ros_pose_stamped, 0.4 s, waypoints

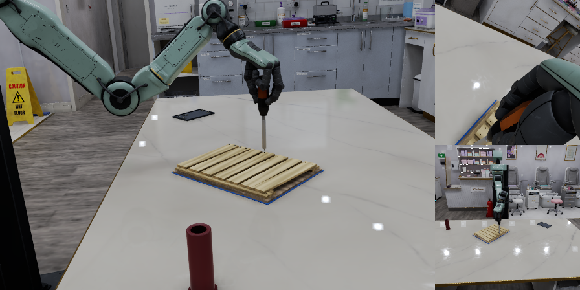R 720 177 184, 2 0 -100, 96 -27 2, 19, tips 20 36 148, 31 72 150, 8 76 150, -13 52 68. Base. Camera 870 -999 445, -23 92 -32, 97 22 -5
pose: {position: {x: 0.7198, y: 0.1771, z: 0.1840}, orientation: {x: 0.798, y: 0.602, z: 0.008, w: 0.008}}
gripper: {position: 0.0185}
thumb: {thumb_x: 0.0197, thumb_y: 0.0362, thumb_z: 0.1482}
index: {index_x: 0.0308, index_y: 0.0715, index_z: 0.1498}
middle: {middle_x: 0.0078, middle_y: 0.0761, middle_z: 0.1496}
ring: {ring_x: -0.0134, ring_y: 0.0521, ring_z: 0.0678}
base: {forward: 0.0000, left: 0.0000, turn_left: 0.000}

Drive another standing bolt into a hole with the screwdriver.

pose: {position: {x: 0.7212, y: 0.1751, z: 0.1836}, orientation: {x: 0.798, y: 0.602, z: 0.008, w: 0.008}}
gripper: {position: 0.0037}
thumb: {thumb_x: 0.0229, thumb_y: 0.0742, thumb_z: 0.1321}
index: {index_x: 0.0276, index_y: 0.0532, index_z: 0.1420}
middle: {middle_x: 0.0073, middle_y: 0.0547, middle_z: 0.1393}
